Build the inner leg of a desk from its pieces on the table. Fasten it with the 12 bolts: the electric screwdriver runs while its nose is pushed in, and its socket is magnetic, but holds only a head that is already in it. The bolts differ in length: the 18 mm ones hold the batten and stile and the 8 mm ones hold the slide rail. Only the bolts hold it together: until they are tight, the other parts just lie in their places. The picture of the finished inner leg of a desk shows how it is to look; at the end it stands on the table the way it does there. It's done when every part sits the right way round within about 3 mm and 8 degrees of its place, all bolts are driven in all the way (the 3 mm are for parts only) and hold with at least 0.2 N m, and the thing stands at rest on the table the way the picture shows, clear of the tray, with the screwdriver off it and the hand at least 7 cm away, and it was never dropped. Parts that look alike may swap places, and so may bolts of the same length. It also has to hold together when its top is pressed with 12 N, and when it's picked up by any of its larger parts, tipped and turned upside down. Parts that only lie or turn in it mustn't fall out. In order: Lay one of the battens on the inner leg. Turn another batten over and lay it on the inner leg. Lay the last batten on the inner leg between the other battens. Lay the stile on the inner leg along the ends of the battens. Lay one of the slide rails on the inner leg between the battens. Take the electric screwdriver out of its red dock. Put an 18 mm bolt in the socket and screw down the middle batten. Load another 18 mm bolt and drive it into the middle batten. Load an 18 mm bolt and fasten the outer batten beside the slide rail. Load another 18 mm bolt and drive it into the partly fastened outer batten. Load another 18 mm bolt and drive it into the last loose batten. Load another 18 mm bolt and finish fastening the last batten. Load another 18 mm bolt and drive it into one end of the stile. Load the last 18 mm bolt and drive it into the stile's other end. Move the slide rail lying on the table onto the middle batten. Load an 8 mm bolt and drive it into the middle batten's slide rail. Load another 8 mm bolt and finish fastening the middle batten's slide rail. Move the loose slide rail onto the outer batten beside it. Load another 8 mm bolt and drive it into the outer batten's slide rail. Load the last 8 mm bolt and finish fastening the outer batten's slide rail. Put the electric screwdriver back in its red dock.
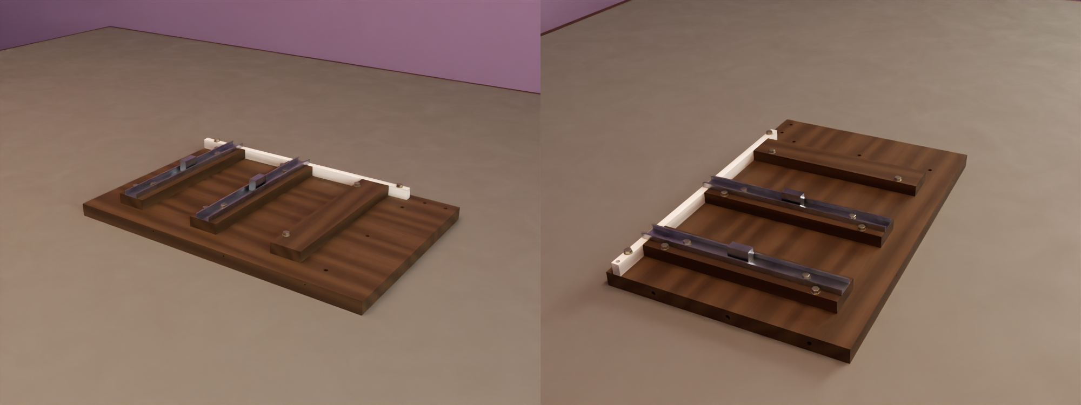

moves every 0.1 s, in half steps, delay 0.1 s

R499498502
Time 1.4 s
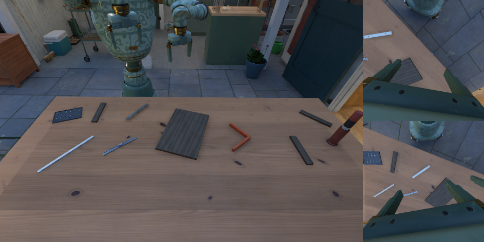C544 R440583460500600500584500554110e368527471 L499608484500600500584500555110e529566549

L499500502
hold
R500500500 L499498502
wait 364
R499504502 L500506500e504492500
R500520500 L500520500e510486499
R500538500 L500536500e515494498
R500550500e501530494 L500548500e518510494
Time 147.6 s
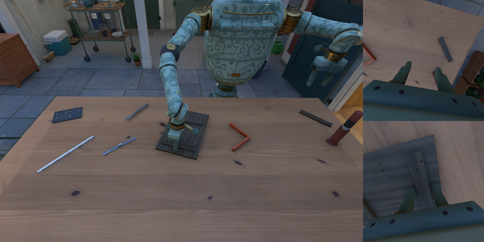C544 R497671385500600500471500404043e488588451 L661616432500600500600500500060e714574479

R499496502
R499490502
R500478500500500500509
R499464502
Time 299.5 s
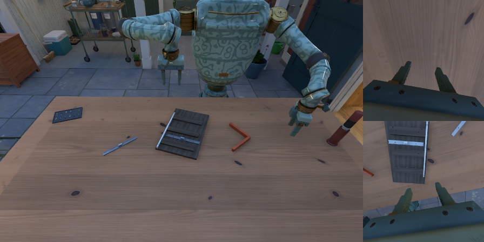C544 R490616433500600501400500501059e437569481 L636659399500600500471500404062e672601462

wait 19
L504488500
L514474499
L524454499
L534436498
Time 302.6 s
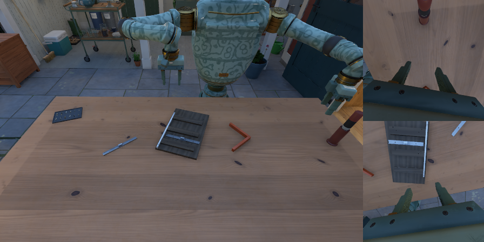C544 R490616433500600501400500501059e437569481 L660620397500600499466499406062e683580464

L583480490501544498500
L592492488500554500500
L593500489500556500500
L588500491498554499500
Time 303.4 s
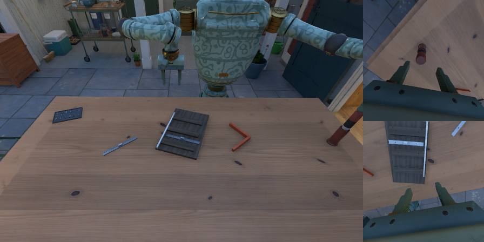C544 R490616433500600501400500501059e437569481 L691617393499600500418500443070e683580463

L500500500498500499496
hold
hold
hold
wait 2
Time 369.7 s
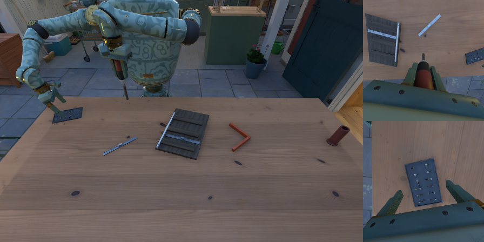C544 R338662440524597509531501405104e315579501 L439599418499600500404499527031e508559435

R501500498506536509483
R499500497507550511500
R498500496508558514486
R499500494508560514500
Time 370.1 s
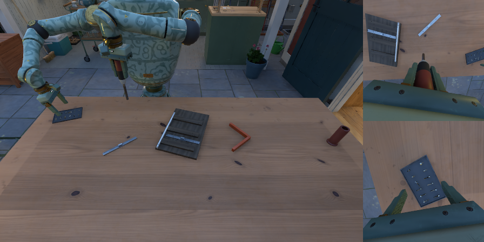C544 R338662440519598507497508400073e315579501 L439599418499600500404499527031e508559435

R500502496506560513486
R500502496506562513500e500494496
R500500496504560512487
R499500494503558511500
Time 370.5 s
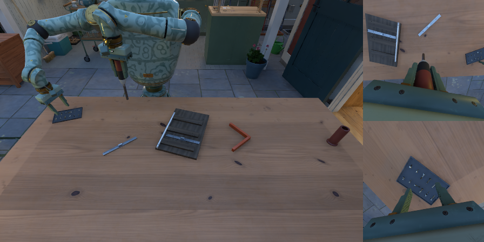C544 R338663439512599504452510413046e315578500 L439599418499600500404499527031e508559435

R499502497503558511486
R499500497501560510500
R499500497501560510486
R499500497500562512500
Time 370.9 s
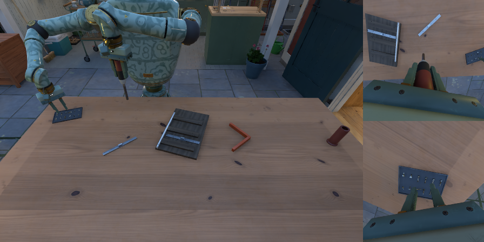C544 R338663438506600502419506442018e315579500 L439599418499600500404499527031e508559435

R500500496498556511492
R499500497498544508500
R500500500500530504500
hold
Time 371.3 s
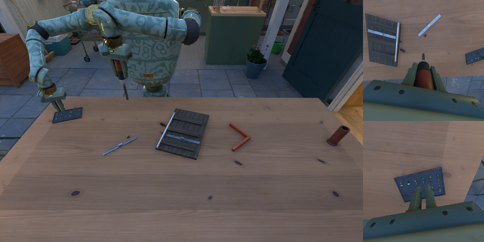C544 R338663437500600500404500473010e315580500 L439599418499600500404499527031e508559435

R500498500
hold
hold
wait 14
R502506501500500500503
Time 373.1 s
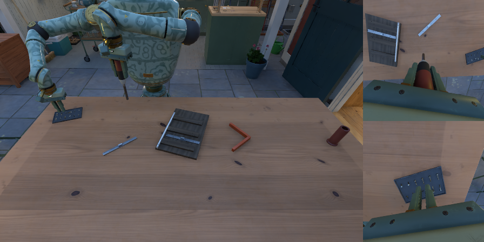C544 R338663437500600500404500473010e315580499 L439599418499600500404499527031e508559435

R501520503500498500500
R501534503500494500495
R500542504498494499500
R501538503498496499500
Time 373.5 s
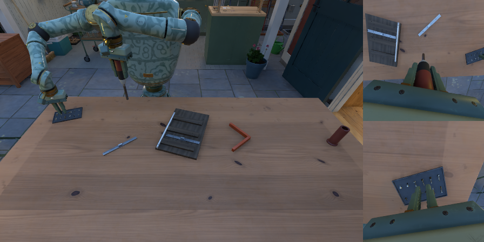C544 R338669437500600500404500471007e316583498 L439599418499600500404499527031e508559435

R502524501
R503512499
R500504500
hold
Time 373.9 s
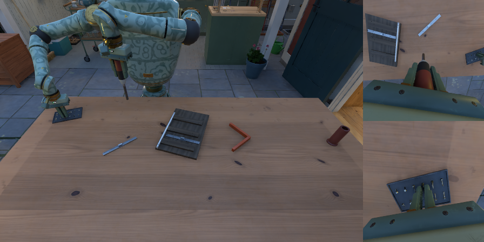C544 R338674437501600500405501470007e317585497 L439599418499600500404499527031e508559435

R500500500
R500500500
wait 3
R500498500500500500493
hold
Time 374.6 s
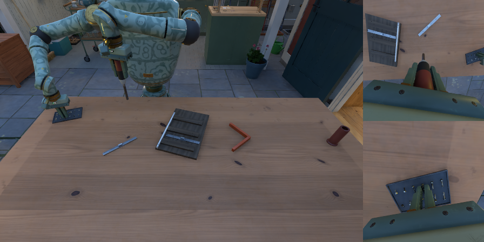C544 R338674437501600500405501470005e317585497 L439599418499600500404499527031e508559435

hold
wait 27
R502490501
R501474503
R506454501499498497500
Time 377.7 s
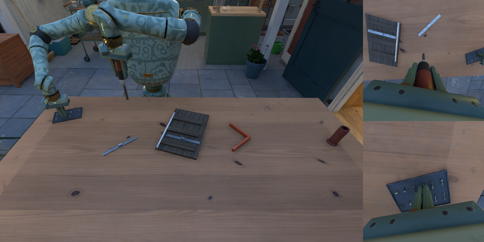C544 R338673437501600500405501470002e316584498 L438599418499600500404499527031e508559435

R520436498498494492500
R547438492494486482500
R577456486490478470500
R596470482484474462500
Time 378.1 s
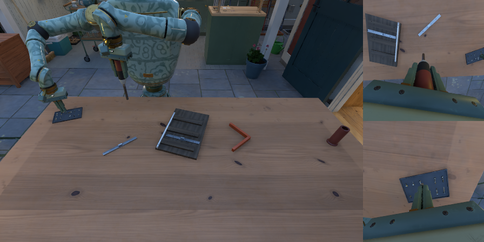C544 R345661436510599497408508463002e315579500 L439599418499600500404499527031e508559435

R606476481481472458500
R610476481478470456500
R611476484475472457500
R613474485472474457500
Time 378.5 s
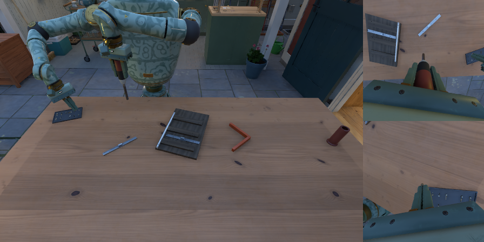C544 R367655431541591488423527442002e316582499 L439599418499600500404499527031e508559435

R613474485470474458500
R611474484469476460500
R609472483466478460500
R608470484464480459500e519544481
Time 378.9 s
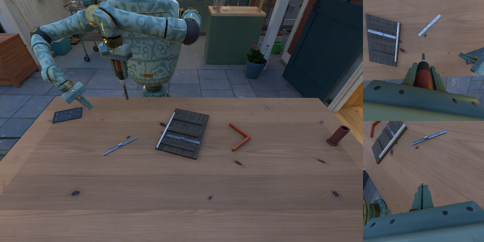C544 R391650428568571480445531423002e318589496 L439599418499600500404499527031e508559435

R607468483463482461500
R605468482460484461500
R606470481460486461500
R603470481460490461500
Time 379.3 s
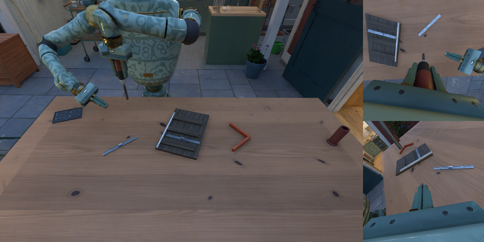C544 R414643424587543475464520409002e325603492 L439599418499600500404499527031e508559435

R599470484461492464500
R581476486467496470500
R557482491476498478500
R531490496487500487500
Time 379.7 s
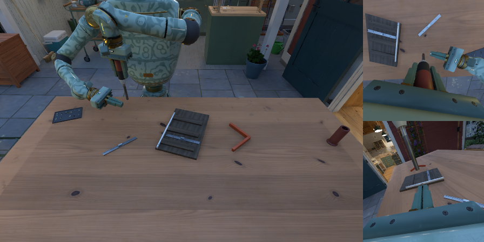C544 R433638420595514473473503404002e337620491 L439599418499600500404499527031e508559435

R513496498
hold
hold
hold
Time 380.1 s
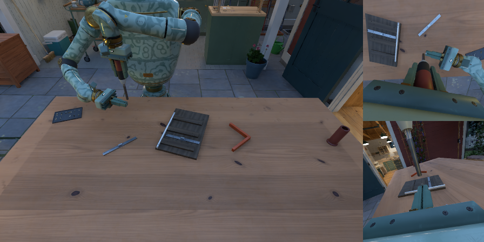C544 R436637419596510473472500404002e339621491 L439599418499600500404499527031e508559435

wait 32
L499498502
L493502503
L486506503
L485510505
L488512504
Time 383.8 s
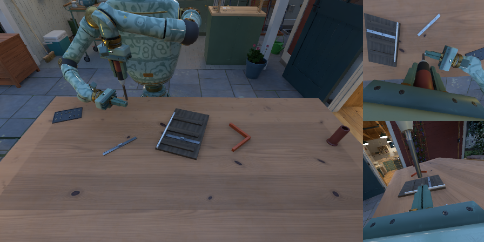C544 R436637419596510473472500404002e339621491 L437600419499600500404499527031e506560435

L493512503
L497508501
R499498502 L499504502
L499502502
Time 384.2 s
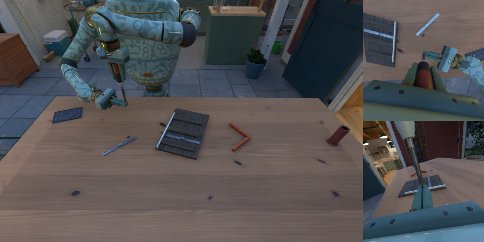C544 R436637419596510473472500404002e339621491 L435603419499600500404499527031e505561435

L499502502
hold
hold
L502500501
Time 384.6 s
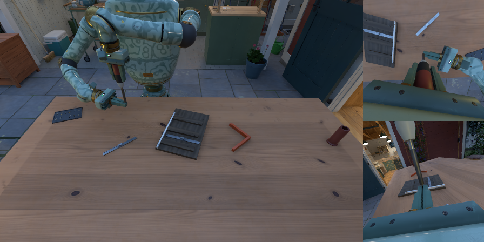C544 R436637419596510473472500404002e339621491 L435603419500600501404500527031e505562435

hold
hold
hold
hold
L499500502500516500500
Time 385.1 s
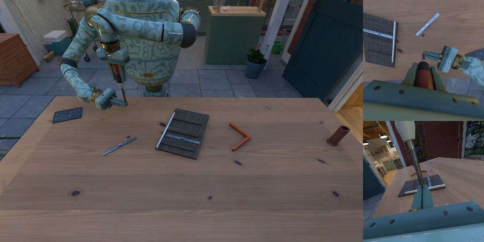C544 R436637419596510473472500404002e339621491 L435603419499600501404499527031e505562435

L498500503499536502500
L496500502499546502500
L498498499499550502500e491528499
L501498498500552500500
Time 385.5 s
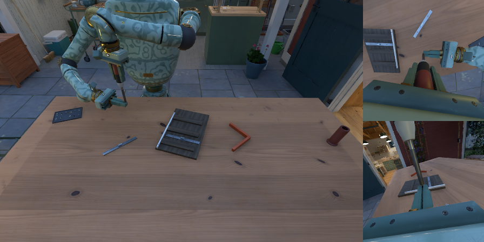C544 R436637419596510472472500404002e339621491 L435603419500600500417500556031e503565435

L503500499499552502500
L503500502499550502500
L501498506499548502500
L500498504500516500500
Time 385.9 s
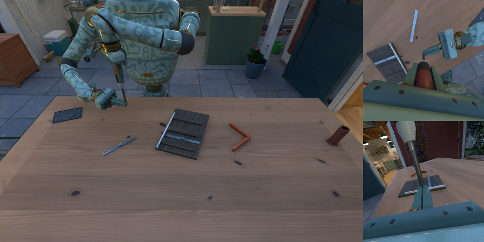C544 R436637419596510473472500404001e339621491 L435603419499600500444499583031e503570435

L497498501500470500500
L498498499500440500500
L501496498500428500500
L503496499500426500500
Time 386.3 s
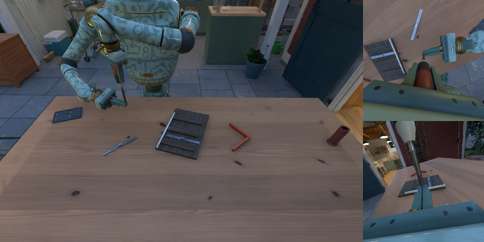C544 R436637419596509473472500404001e339621491 L435603419499600501418499558031e504566435

L502498501499426502500
L501498503498426499500
L501496503498426499500e503476502
L501496503498428499500
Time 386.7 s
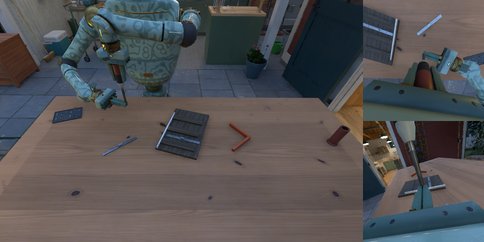C544 R436637419596509473472500404001e339621491 L435603419499600500400499505031e505560435

L499498502500428500500
L500498500500454500500
L500498500500492500500
L500498500499518502500
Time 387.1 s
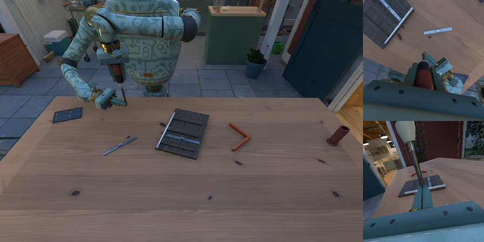C544 R436637419596509473472500404001e339621491 L435603419500600500404500473031e505557436

L500496500499530502500
L500496500500526500500
hold
L500496500497502501500
